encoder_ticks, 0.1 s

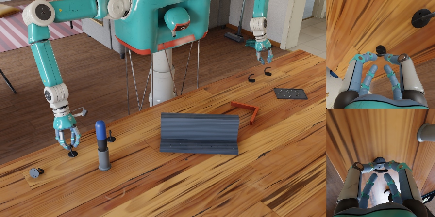R joints 13 101 -76 100 89 -8 57, 242 -626 803, 31 -2 -95, 62 -75 22, 26, tips 0 -20 123, 20 0 123, 0 20 123, -20 0 123. L joints 33 101 -87 129 -147 46 -18, 242 516 842, 21 22 -95, 5 -97 -22, 26, tips 0 20 123, 20 0 123, 0 -19 123, -20 0 123. Torso joints 511. Base. Camera 1375 -1014 1702, -68 50 -54, 60 80 0
2197,3199,1182,3180,3055,1959,2693,26,0,-20,123,20,0,123,0,20,123,-20,0,123,2425,3201,1053,3519,370,2570,1839,26,0,20,123,20,0,123,0,-19,123,-20,0,123,511,0,0,2048

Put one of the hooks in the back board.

2197,3198,1181,3178,3061,1959,2687,26,0,-19,123,20,0,124,0,19,123,-20,0,124,2425,3201,1053,3519,370,2570,1839,26,0,20,124,20,0,124,0,-19,123,-20,0,124,511,0,0,2048
